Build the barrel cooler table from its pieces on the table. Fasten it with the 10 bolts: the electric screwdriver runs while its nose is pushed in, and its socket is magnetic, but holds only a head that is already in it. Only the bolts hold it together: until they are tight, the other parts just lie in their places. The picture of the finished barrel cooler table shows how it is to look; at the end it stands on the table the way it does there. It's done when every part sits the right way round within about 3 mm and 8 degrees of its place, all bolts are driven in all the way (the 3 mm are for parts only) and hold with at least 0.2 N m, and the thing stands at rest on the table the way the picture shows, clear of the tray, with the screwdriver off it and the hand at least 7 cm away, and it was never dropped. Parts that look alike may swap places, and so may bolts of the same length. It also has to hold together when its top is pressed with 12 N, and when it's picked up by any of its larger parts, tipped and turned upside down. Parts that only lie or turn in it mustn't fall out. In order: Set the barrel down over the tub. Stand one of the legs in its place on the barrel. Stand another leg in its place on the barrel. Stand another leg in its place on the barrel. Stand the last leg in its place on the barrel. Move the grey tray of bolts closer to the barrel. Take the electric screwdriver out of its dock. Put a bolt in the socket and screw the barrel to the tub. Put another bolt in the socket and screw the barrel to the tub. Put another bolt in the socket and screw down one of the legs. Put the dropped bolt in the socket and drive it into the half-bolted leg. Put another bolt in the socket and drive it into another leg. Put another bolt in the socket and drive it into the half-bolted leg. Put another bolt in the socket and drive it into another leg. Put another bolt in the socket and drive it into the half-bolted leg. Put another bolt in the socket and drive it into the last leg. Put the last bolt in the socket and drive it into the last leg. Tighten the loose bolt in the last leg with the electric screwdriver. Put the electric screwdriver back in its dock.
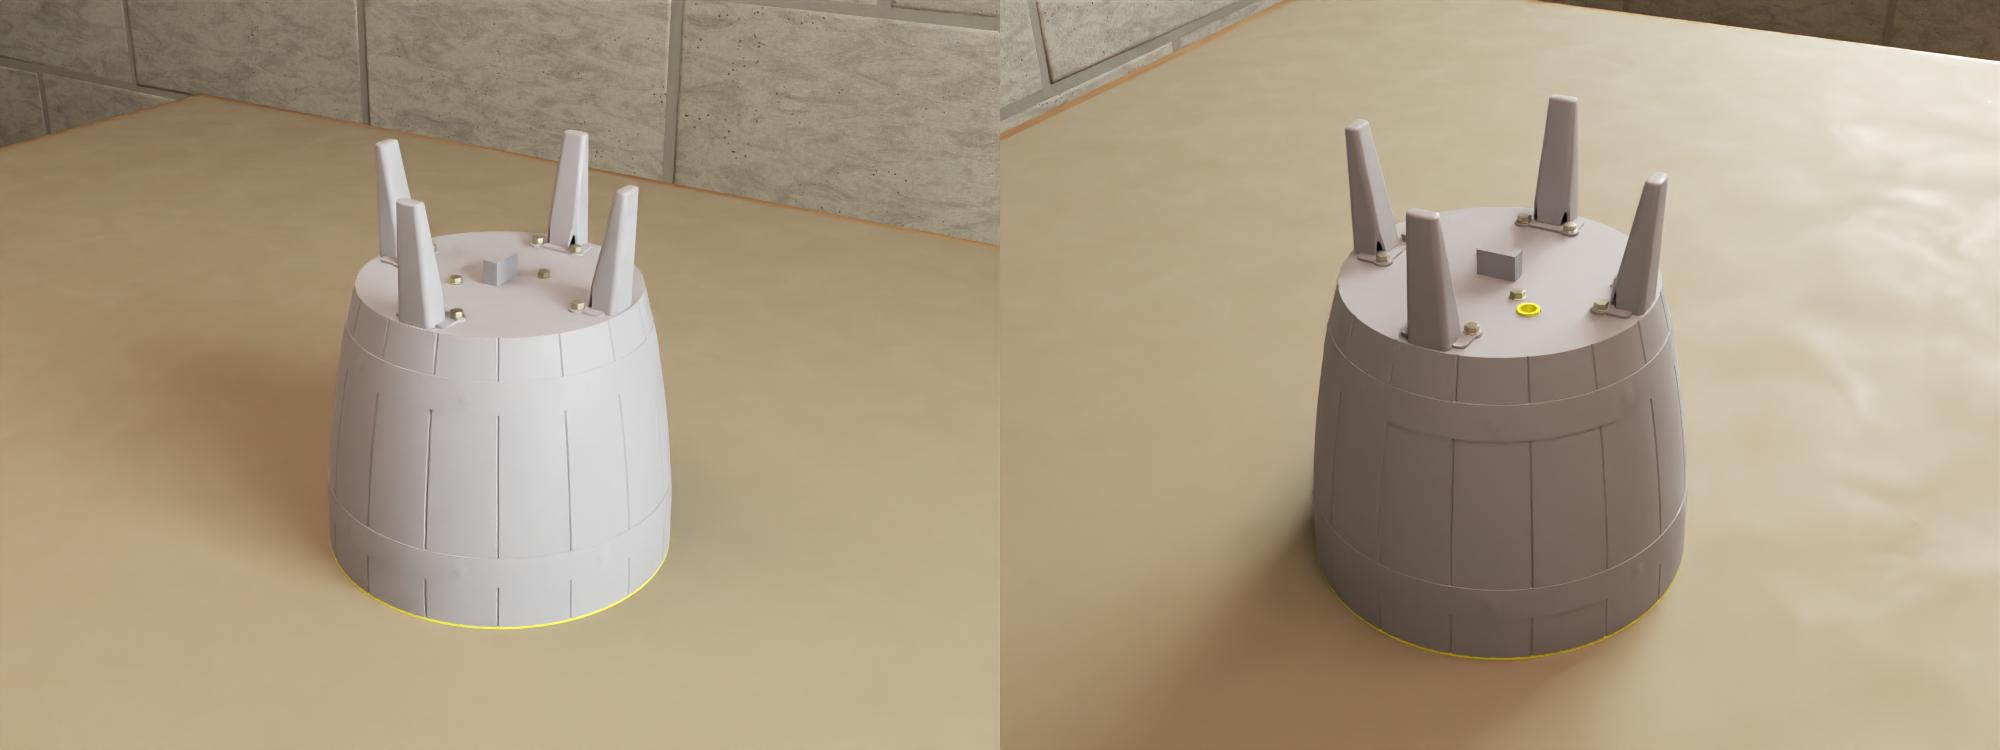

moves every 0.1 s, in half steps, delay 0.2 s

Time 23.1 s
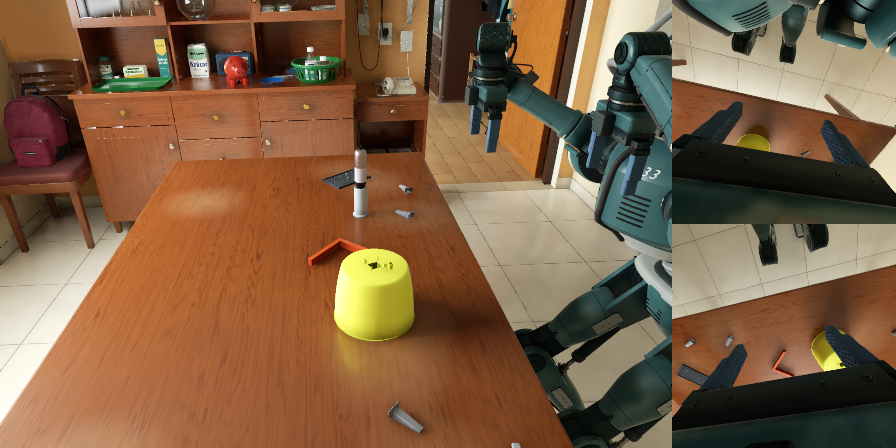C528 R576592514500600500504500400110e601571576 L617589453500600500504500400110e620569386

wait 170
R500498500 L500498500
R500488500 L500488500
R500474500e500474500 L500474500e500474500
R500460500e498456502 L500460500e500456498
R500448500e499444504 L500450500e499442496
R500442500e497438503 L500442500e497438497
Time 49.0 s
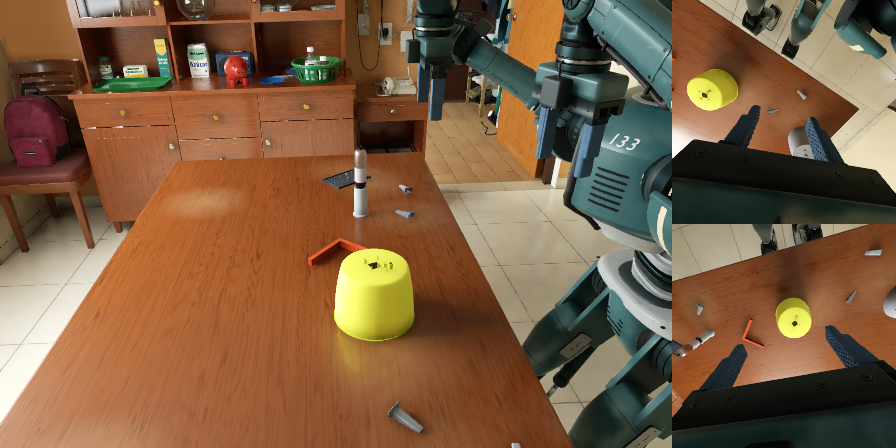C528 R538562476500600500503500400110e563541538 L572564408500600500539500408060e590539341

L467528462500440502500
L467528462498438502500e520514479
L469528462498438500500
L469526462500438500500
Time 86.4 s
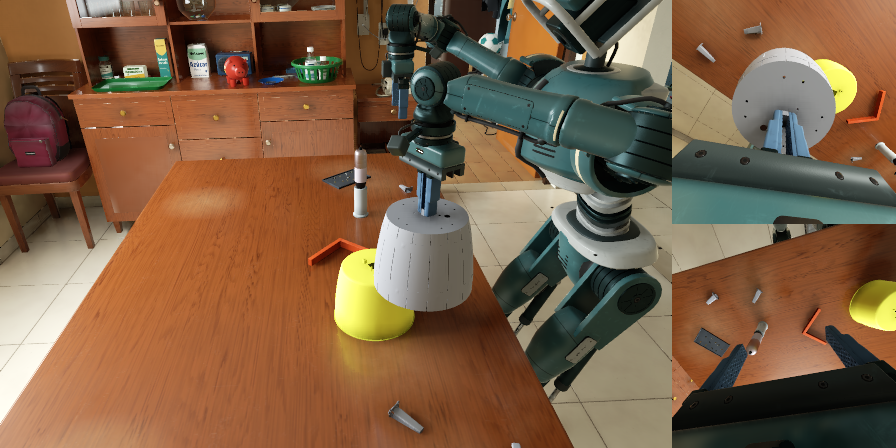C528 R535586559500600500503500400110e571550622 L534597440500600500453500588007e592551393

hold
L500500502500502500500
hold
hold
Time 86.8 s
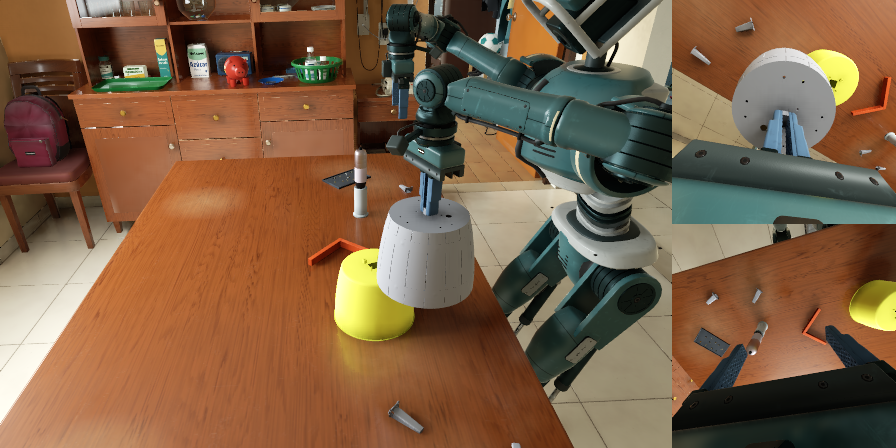C528 R535586559500600500503500400110e571550622 L535598443500600500459500591007e591551393

hold
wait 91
L495498505
L489498515
L474500532
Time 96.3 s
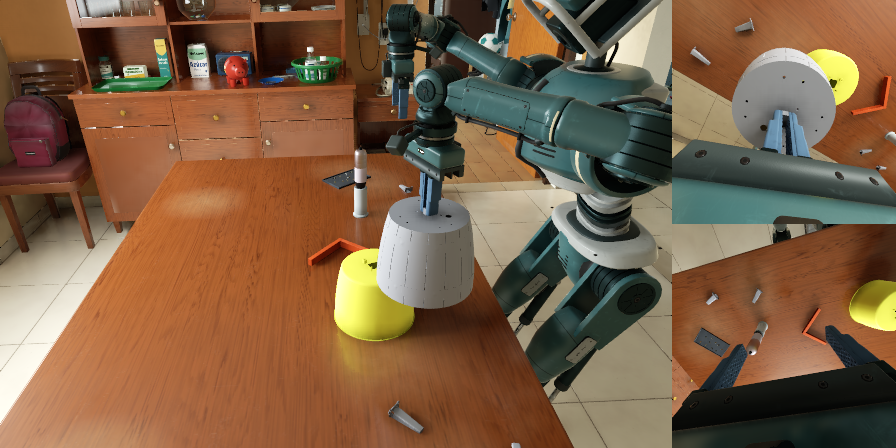C528 R535586559500600500503500400110e571550622 L535598443500600501460499591007e591551393

L459500548
L444500563e438474556
L434500574500498500500
L434506575
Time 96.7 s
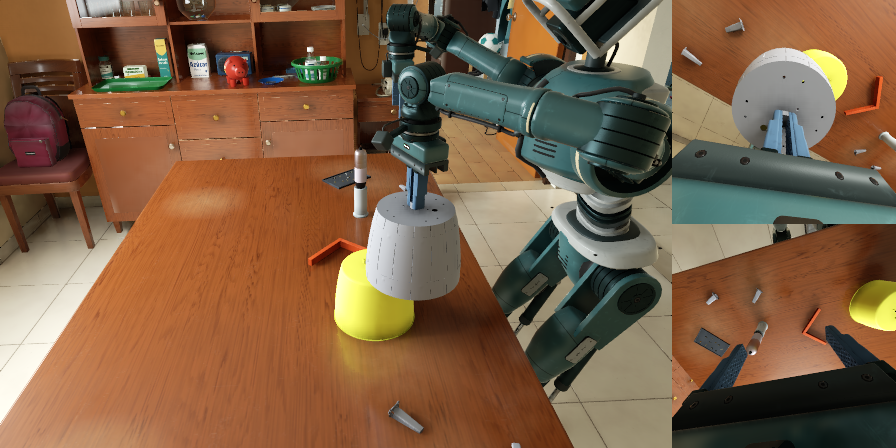C528 R535586559500600500503500400110e571550622 L529598451500600500460500591007e585549398

L440514572500500500500
L456534554
L476556530
L492570510
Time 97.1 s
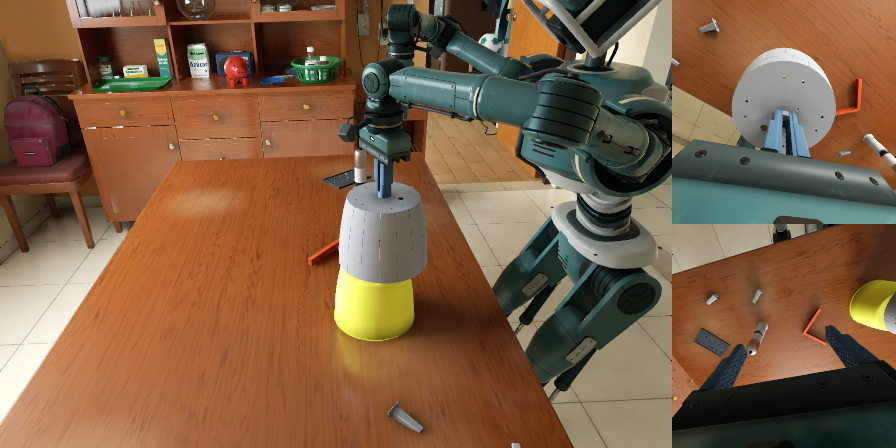C528 R535586559500600500503500400110e571549622 L516600466501600500459500591007e571546413

L498574502
L500574502e492524500
L500572502
L500564502
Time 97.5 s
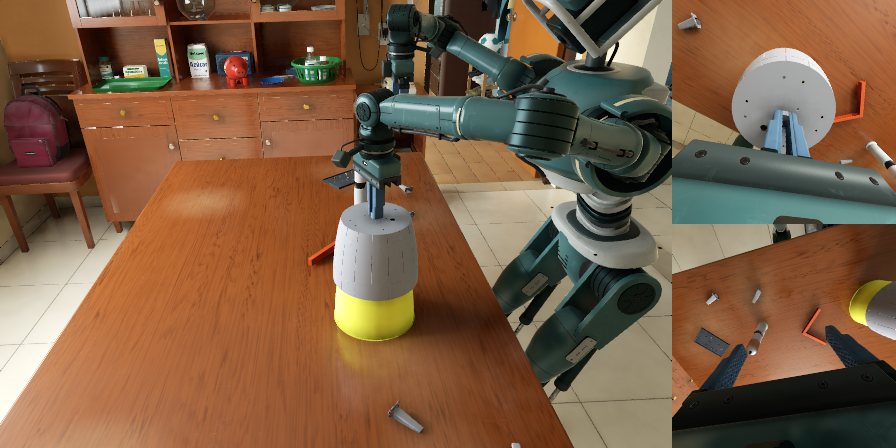C528 R535586559500600500503500400110e571549622 L514615469501600500459500591007e566551415

L500554500
L500542498
L502532500
L502526500
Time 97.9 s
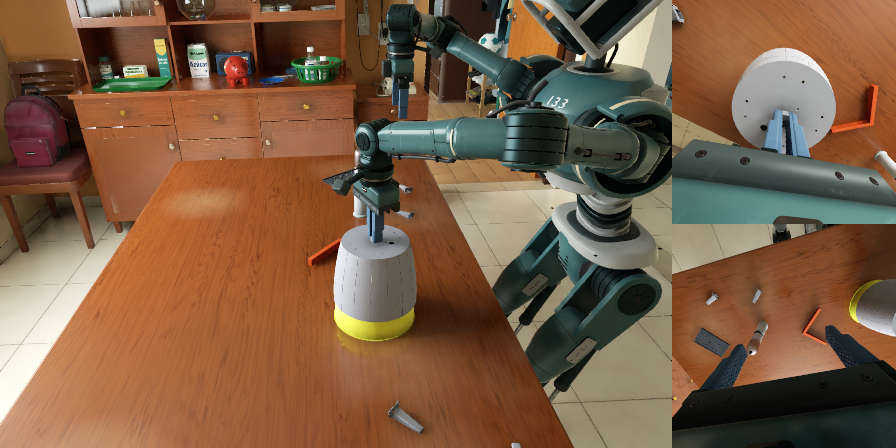C528 R535586559500600500503500400110e571550622 L514629469501600500459500591007e564557416

L502526500
L500522500
L500518500
hold
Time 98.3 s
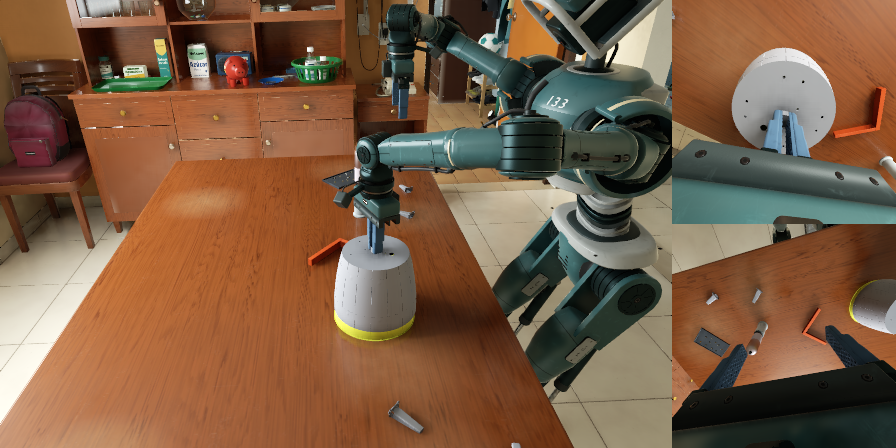C528 R535586559500600500503500400110e571550622 L514635469500600500459500591007e563560416

L502502500
hold
hold
hold
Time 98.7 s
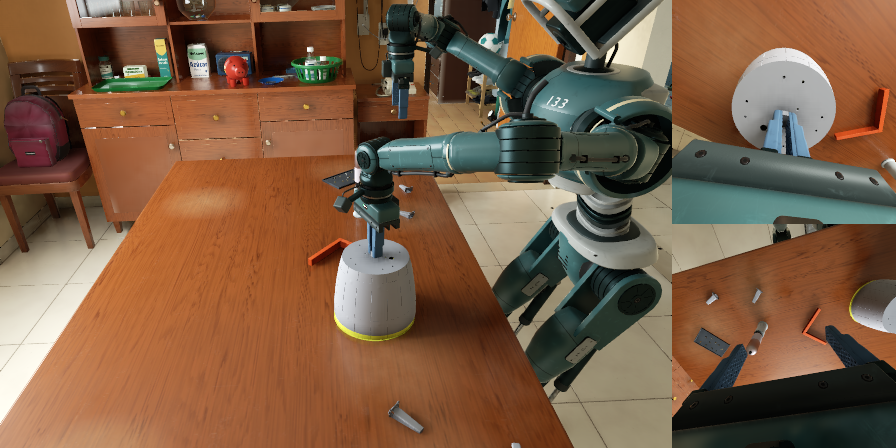C528 R535586559500600500503500400110e571550622 L514636469500600500459500591007e563560416

L500500500500500498500
hold
L500502500
L502504500
L502506500
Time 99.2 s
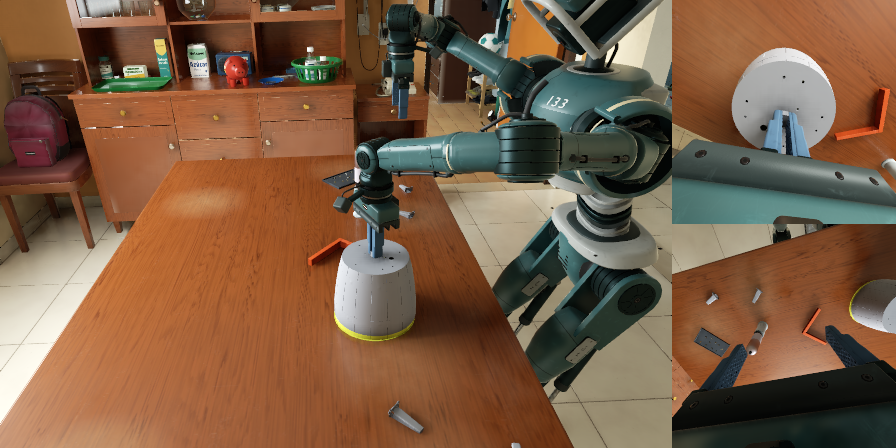C528 R535586559500600500503500400110e571550622 L514636469501600500459500591007e563560416

L500508500
L500508500
L500510500
hold
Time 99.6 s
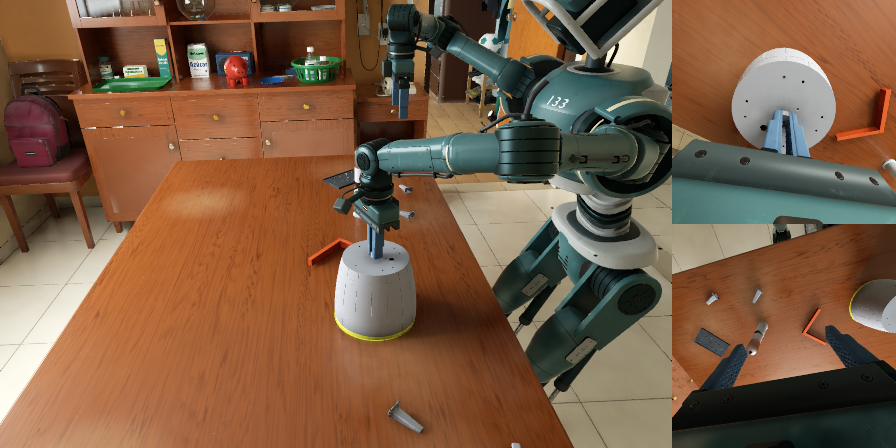C528 R535586559500600500503500400110e571550622 L514637469501600500459500591007e563561416

hold
L500500500
L500504500
L500506500
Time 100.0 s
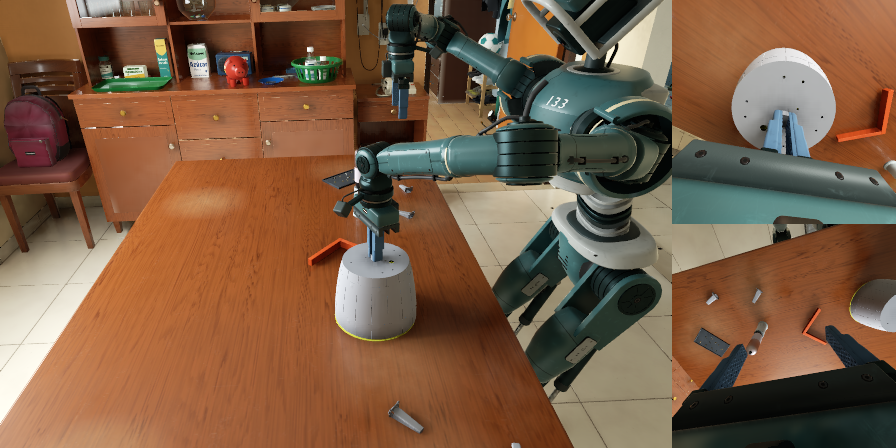C528 R535586559500600500503500400110e571550622 L514638469501600500459500591007e563561416

L500506500
L500508500
hold
hold
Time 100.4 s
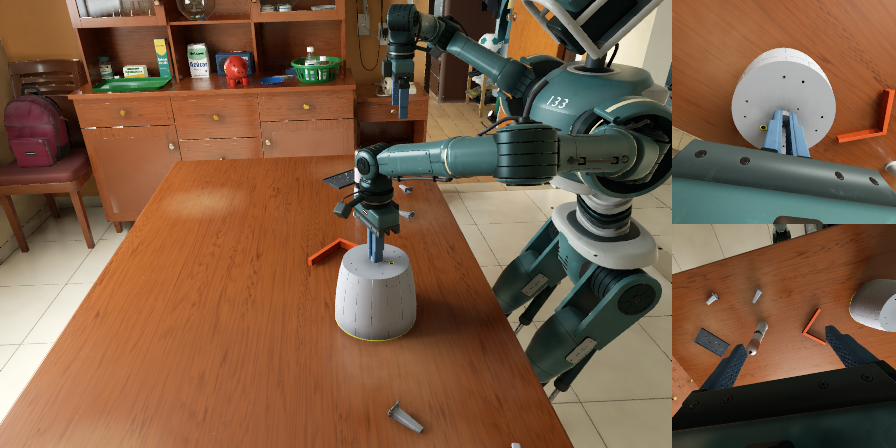C528 R535586559500600500503500400110e571550622 L514639469501600500459500591007e562562416

hold
L500506498
L498506498
L496506501
L498506502
hold
L500506500
L500506502
hold
L500504498
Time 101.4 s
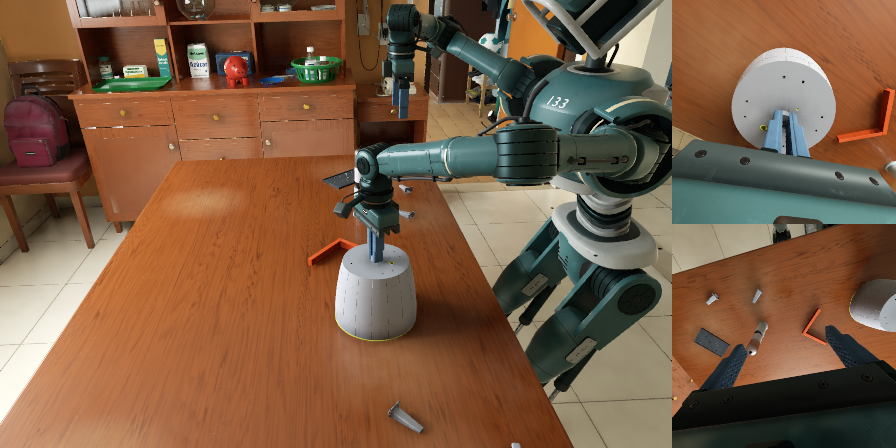C528 R535586559500600500503500400110e571550622 L514639469501600500459500591007e562562416

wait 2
L500506498
hold
L502508498
L502510498500500498500
hold
L502508498
hold
L500506498
hold
L500506500
L500506502
hold
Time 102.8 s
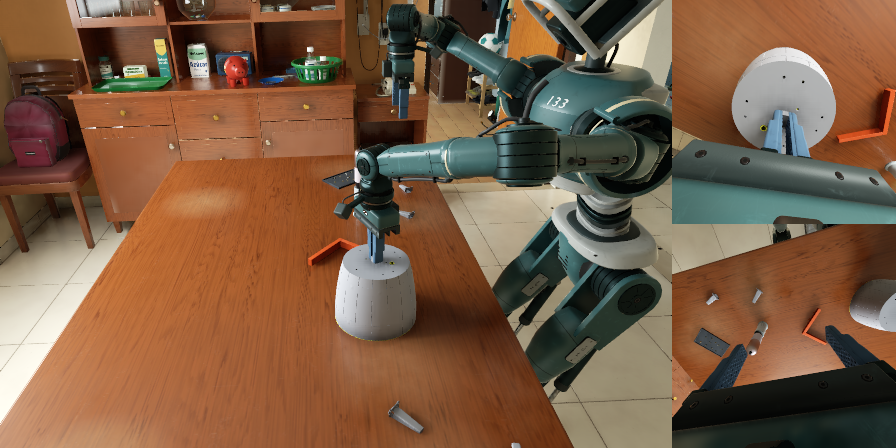C528 R535586559500600500503500400110e571550622 L514639469501600500459500591007e562562416

L502506500
L504506499
hold
L502506498
L503506495
L501506496
hold
L499506496
L497506497
hold
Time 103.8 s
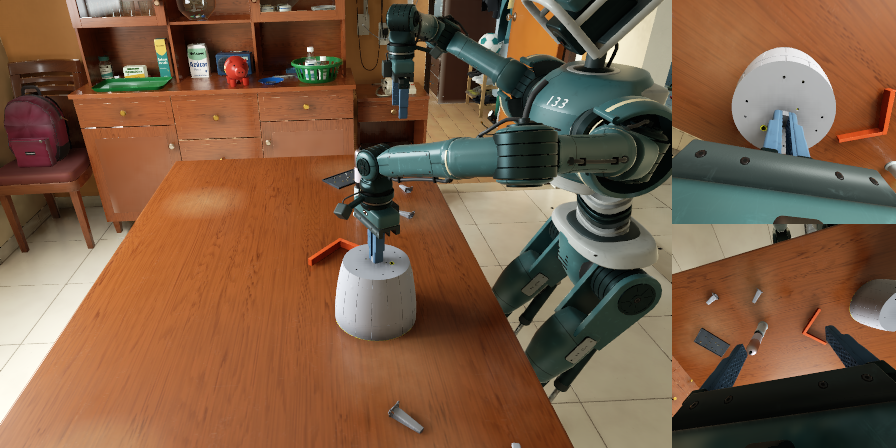C528 R535586559500600500503500400110e571550622 L514639469501600500459500591007e563562416

L495506497
L496506499
L496506501
hold
L497506503
L499506504
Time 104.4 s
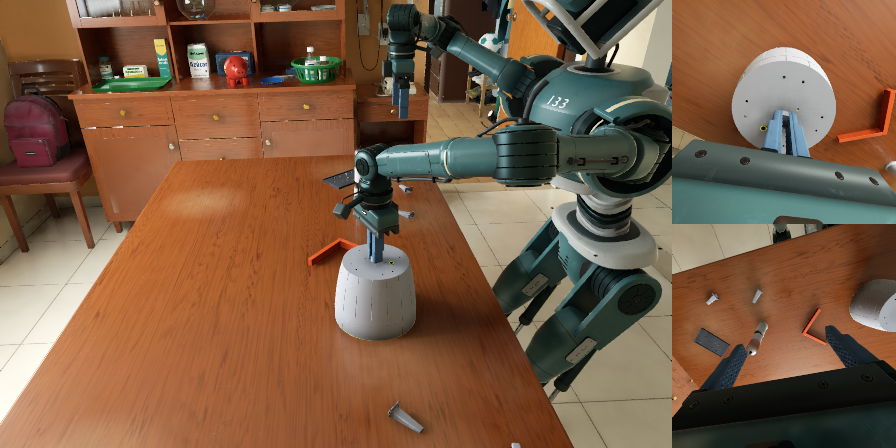C528 R535586559500600500503500400110e571550622 L514639469502600500459500591007e562562416

L501506504
hold
L503506503
L505504503
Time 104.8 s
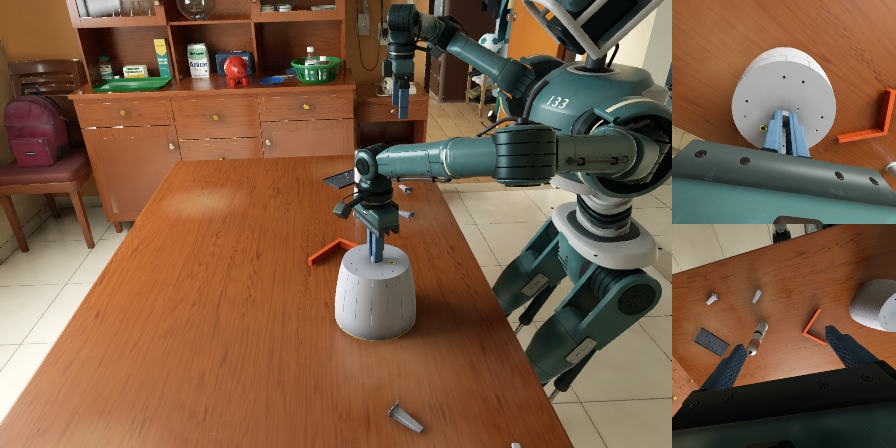C528 R535586559500600500503500400110e571550622 L514639469501600500459501591007e562562417

hold
hold
L506506501
L506506499
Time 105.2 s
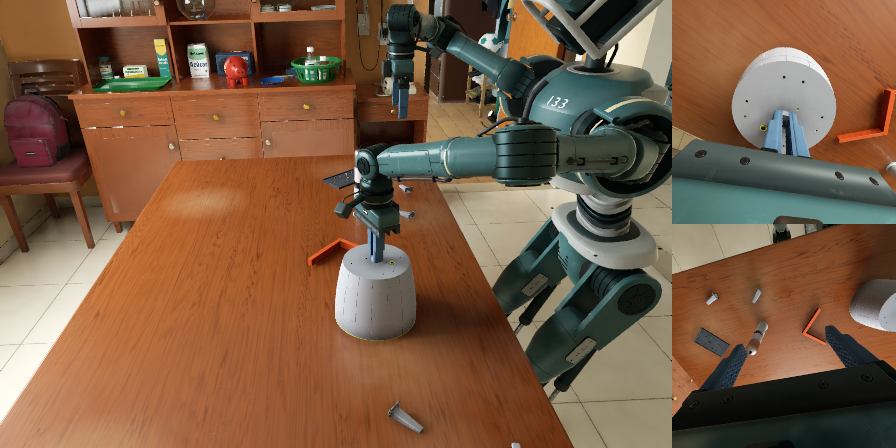C528 R535586559500600500503500400110e571550622 L514639469501600500459501591007e562562416

L503506497
hold
hold
L502506498
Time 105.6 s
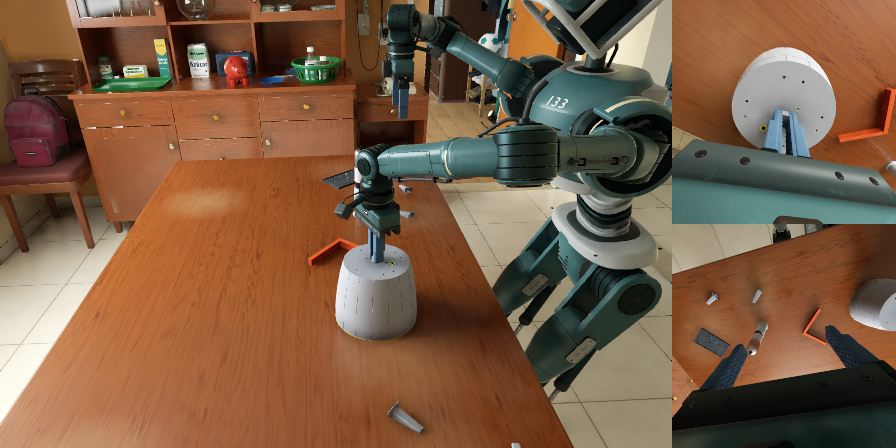C528 R535586559500600500503500400110e571550622 L515639469501600500459500591007e563562416

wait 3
L500506498
L499506496
L497506495
hold
L493506495
L493506495
L493506497
L496506501
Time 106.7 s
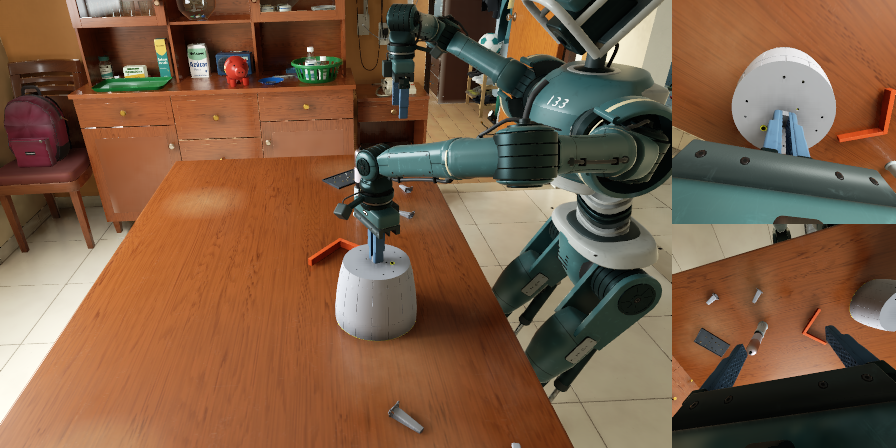C528 R535586559500600500503500400110e571550622 L514639469502600500459500591007e562562416

L497506503
L499506504
L501506506
L502506508
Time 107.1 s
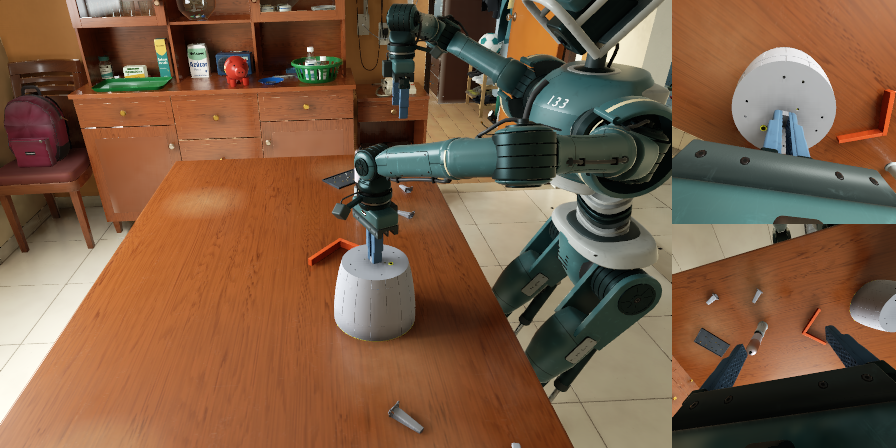C528 R535586559500600500503500400110e571550622 L514639469502600500459501591007e562563416

L502504510
L504506507
L508506507
hold
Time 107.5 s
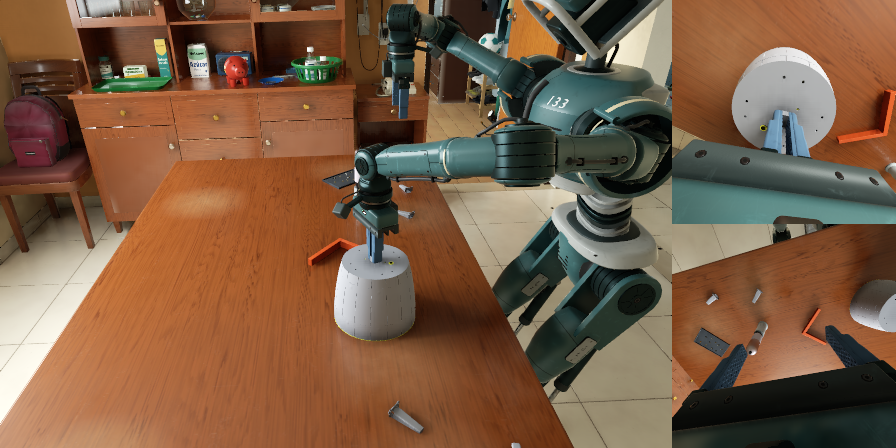C528 R535586559500600500503500400110e571550622 L514639469501600499459501591007e562562417

L505506503502500498500
hold
L505506503
L505504503502502498500
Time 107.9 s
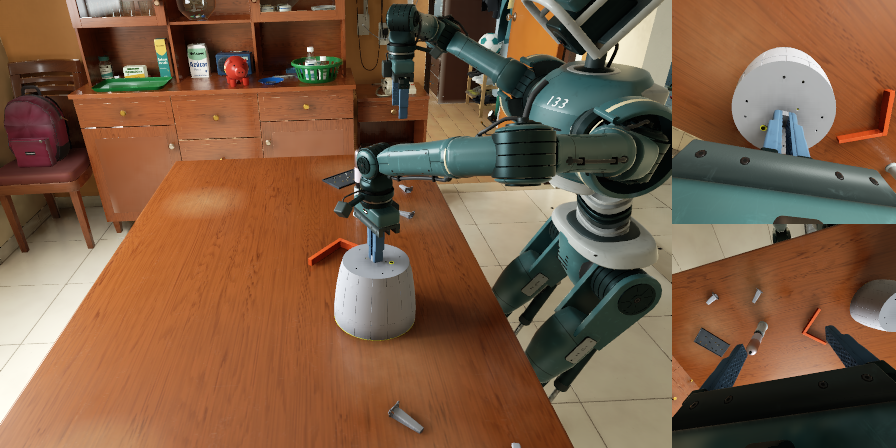C528 R535586559500600500503500400110e571550622 L514639469501600499459501591007e562562417

L505504503502504498500
L500504502
L500506502
L500506500500498500500
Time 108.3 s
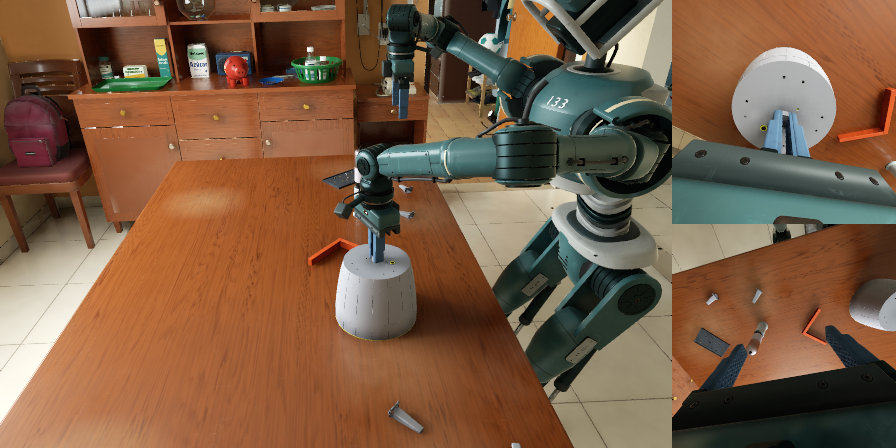C528 R535586559500600500503500400110e571550622 L515639469501600500460501592007e562562416

L500508500
L500506500500496500500
L500506500500498500500
hold
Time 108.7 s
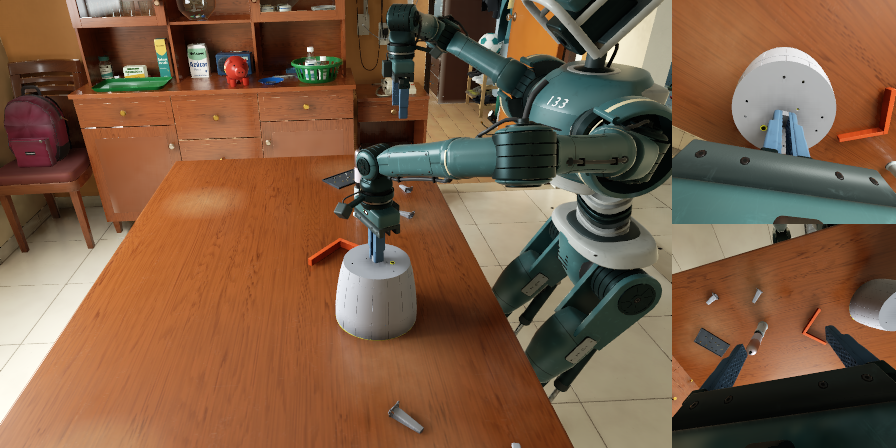C528 R535586559500600500503500400110e571550622 L515639469501600500459501591007e562562416

L500506498500502500500
hold
hold
L497504497500498498500
L497506497500494498500
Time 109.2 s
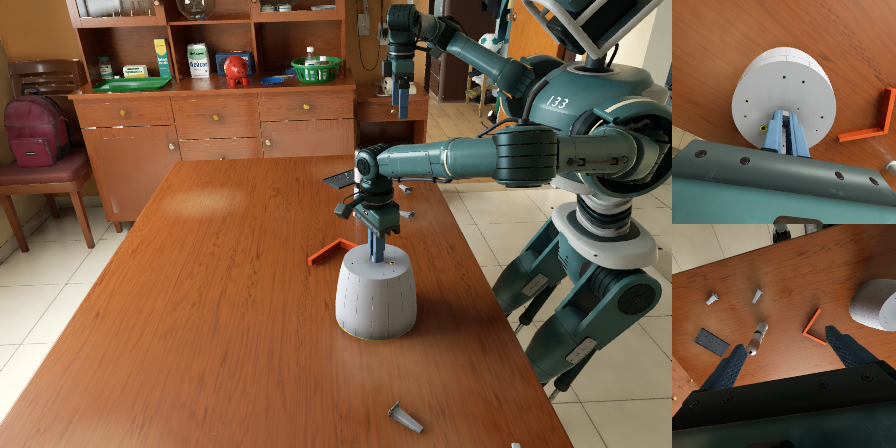C528 R535586559500600500503500400110e571550622 L515639469501600500459500591007e562562416

L497506495500498500500
L497506495500504500500
L499506496500506500500
L500506500
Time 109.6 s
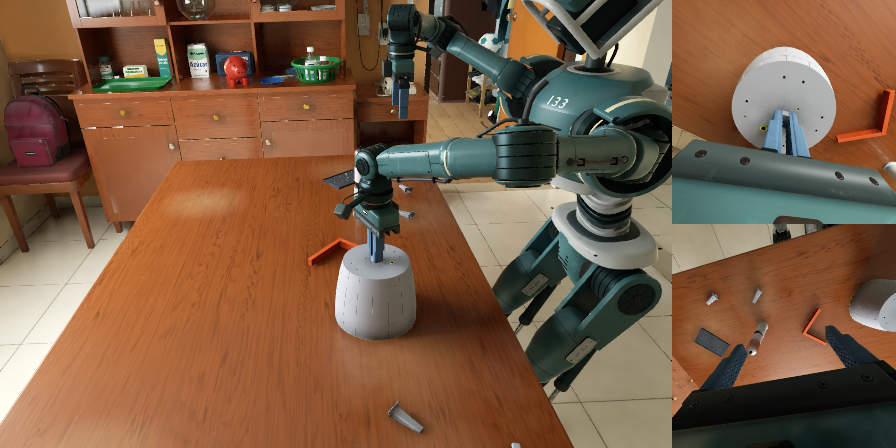C528 R535586560500600500503500400110e571550622 L514639469502600501458500591007e562563416

hold
hold
L500506500500498500500
hold
L498506500
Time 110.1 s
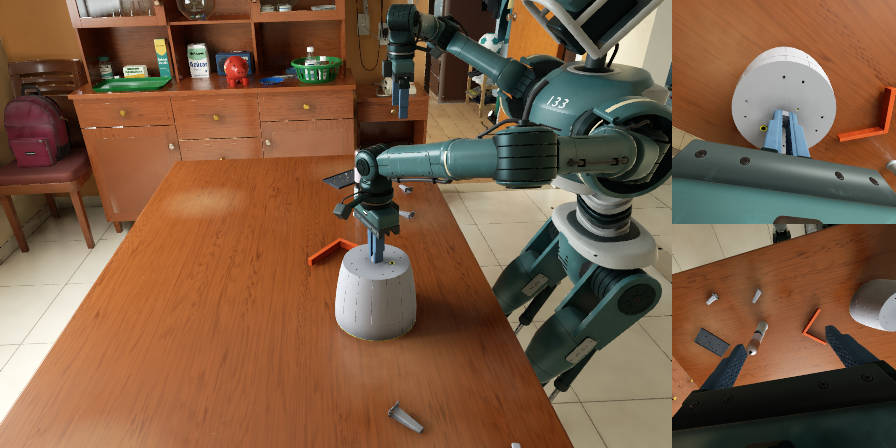C528 R535586559500600500503500400110e571550622 L514639469502600501460500592007e562563416

hold
L498504500
L500504500
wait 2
L498504500500496498500
L498506500498494498500
L500506500500496500500
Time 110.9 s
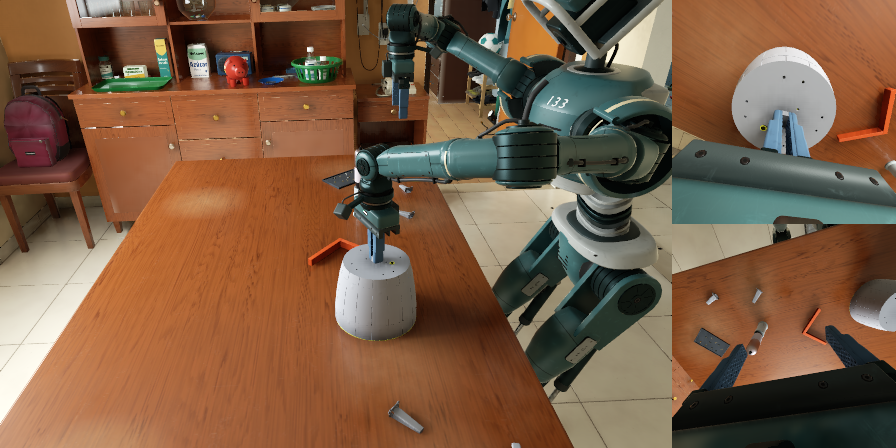C528 R535586559500600500503500400110e571550622 L514639469502600500459500591007e562563416

L500506498500502500500
L500506498500506500500
hold
L500504498
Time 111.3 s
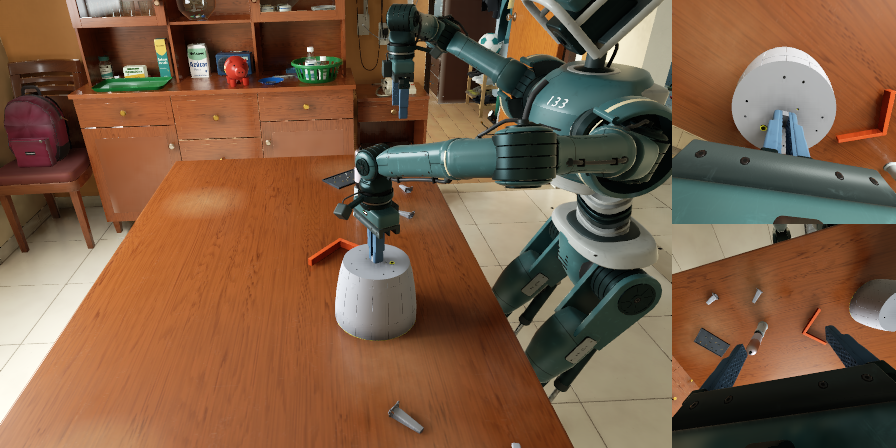C528 R535586559500600500503500400110e571550622 L514639469502600500459500591007e562563416

L501504496500498500500
L499506494500496500500
L497506497498494500500
L499506496
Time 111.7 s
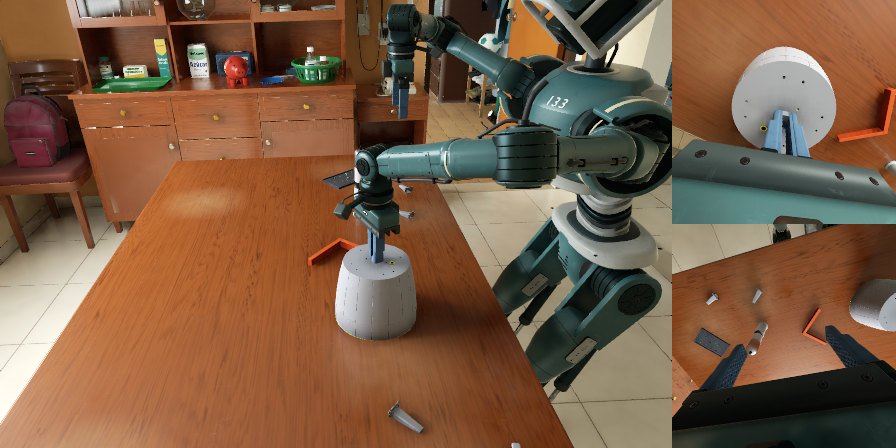C528 R535586559500600500503500400110e571550622 L514639469502600501459500591007e563563416

L497506495500502500500
L496506493500506500500
L497506495
L496506499
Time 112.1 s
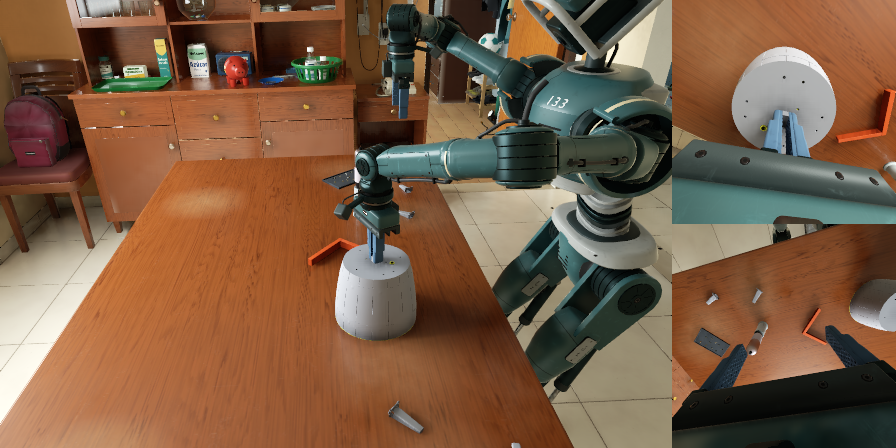C528 R535586559500600500503500400110e571550622 L514639469502600501459500591007e562563416

L496506501498496500500
L497504503500494500500
L497504503500494500500
L499504504500500500500
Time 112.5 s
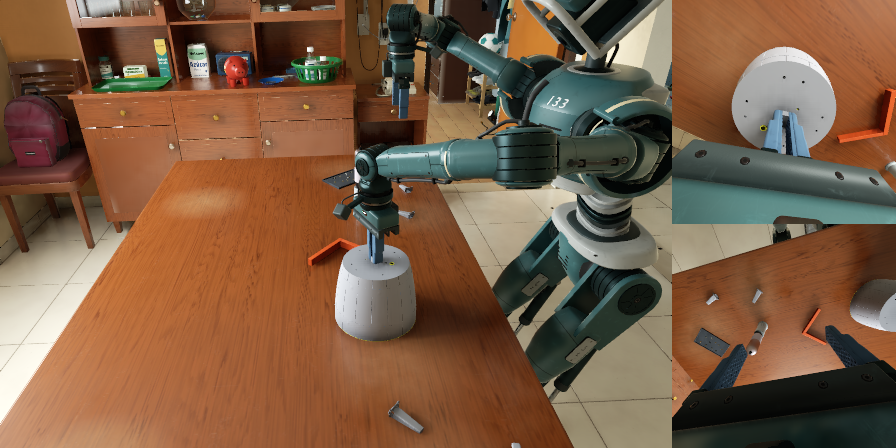C528 R535586559500600500503500400110e571550622 L514639469502600500459501591007e562563416

L501504504500506500500
hold
L503504503500502500500
L505506503500496500500
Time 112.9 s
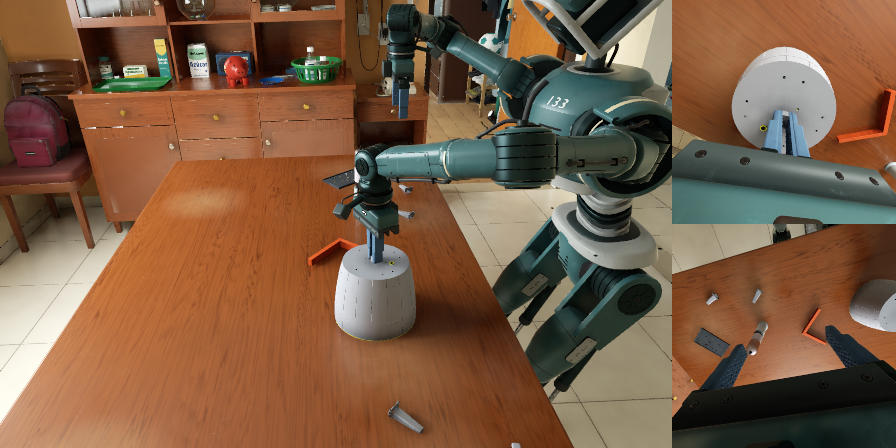C528 R535586559500600500503500400110e571550622 L514639469502600500459501591007e562563416

L507506503500494500500
L506504501500498500500
L502504500500504500500
L500506500500508498500
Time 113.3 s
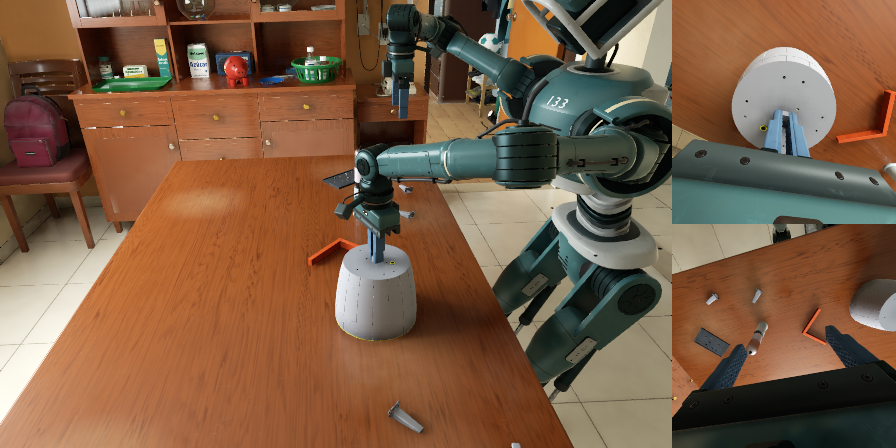C528 R535586559500600500503500400110e571550622 L515639469501600500457501590007e562563416

L502504498500504498500
L499506496500498500500
L497506497500496500500
L497506495500496500500
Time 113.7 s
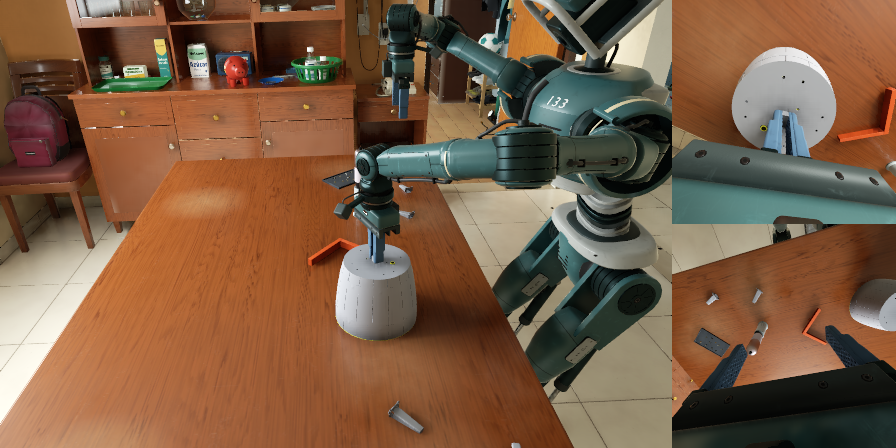C528 R535586559500600500503500400110e571550622 L515639469502600500459500591007e562563416

L495506495500496500500
L493506495500500500500
L493506495498506500500
L495506497498506500500
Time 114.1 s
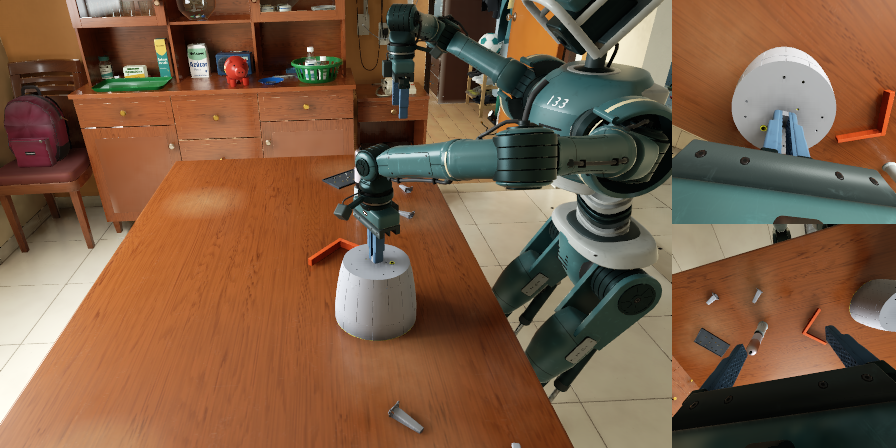C528 R535586559500600500503500400110e571550622 L514639469502600501458500591007e562563416

hold
L497506503500494500500
L497506505500492500500
L499506506500498500500
